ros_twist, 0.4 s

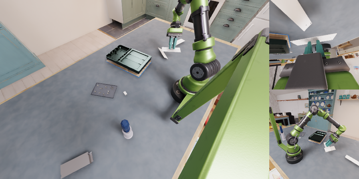R 255 -226 105, -35 44 -83, -77 -63 -1, 17. Camera 27 448 533, 36 -41 -84, -75 -67 0

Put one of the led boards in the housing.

twist: {linear: {x: 0.150, y: 0.165, z: 0.012}, angular: {x: 0.05, y: 0.02, z: -0.48}}
gripper: {position: 0.000}
